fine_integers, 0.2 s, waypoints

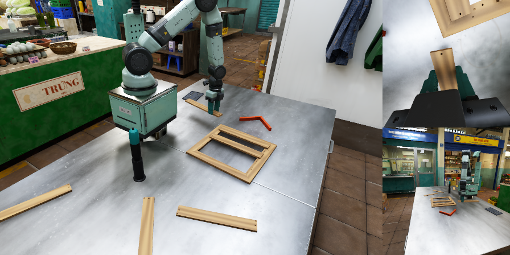R 230 277 70, 0 0 -100, -24 -97 0, 38. Camera 711 -725 649, -45 72 -53, 84 54 2
22972,27711,6968,31177,-3841,79,3813

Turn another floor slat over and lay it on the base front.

29870,21350,8732,31205,-4045,-77,2818
